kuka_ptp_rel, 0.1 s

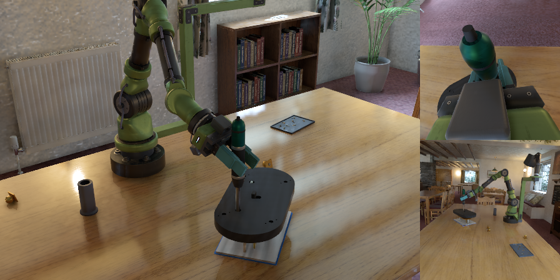R joints -18 16 -31 117 106 35 -132, 536 -5 224, 85 23 -47, 26 -97 0, 35. Camera 1268 -612 718, -74 52 -42, 58 81 -2

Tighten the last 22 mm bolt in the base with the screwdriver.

PTP_REL {A1 0.04, A2 -0.18, A3 0.03, A4 -0.14, A5 -0.47, A6 -0.18, A7 0.53}
GRIP(0.2)
